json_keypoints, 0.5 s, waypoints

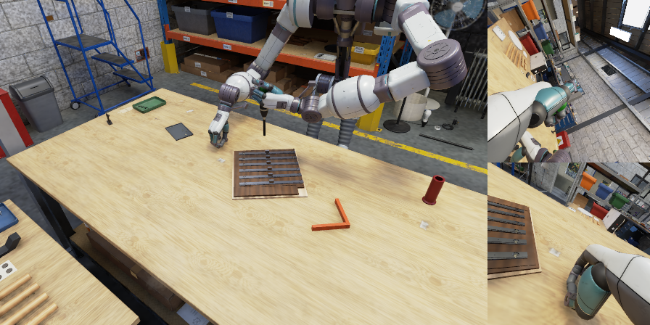R 547 -390 5, 3 7 -100, 98 -20 1, 0, tips 23 52 132, 28 65 134, 9 54 82. L 513 -221 333, -38 -90 22, -92 38 0, 0, tips 85 -117 98, 31 -61 103, 7 -56 96. Base. Camera 1591 313 844, -70 -39 -60, -47 88 -3
{"right": {"points": [543.7, -398.6, 125.0, 537.0, -388.5, 5.2, 556.6, -392.5, 5.4], "thumb": [22.6, 51.7, 132.4], "index": [28.0, 64.6, 134.2], "middle": [8.9, 53.8, 82.1]}, "left": {"points": [557.9, -112.5, 306.6, 503.7, -216.8, 332.7, 522.2, -224.5, 332.6], "thumb": [84.7, -117.1, 97.9], "index": [31.5, -61.1, 103.5], "middle": [6.8, -56.1, 95.6]}, "base": [0.0, 0.0, 0.000]}

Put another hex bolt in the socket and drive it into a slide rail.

{"right": {"points": [542.1, -439.2, 130.2, 535.2, -428.9, 10.4, 555.3, -433.0, 10.6], "thumb": [27.1, 65.1, 124.7], "index": [30.7, 52.4, 126.8], "middle": [8.9, 56.0, 78.5]}, "left": {"points": [557.8, -112.4, 307.9, 503.5, -216.9, 333.0, 521.9, -224.6, 333.0], "thumb": [82.6, -117.8, 98.4], "index": [31.5, -60.6, 100.8], "middle": [6.9, -56.8, 92.3]}, "base": [-0.1, 0.0, 0.000]}
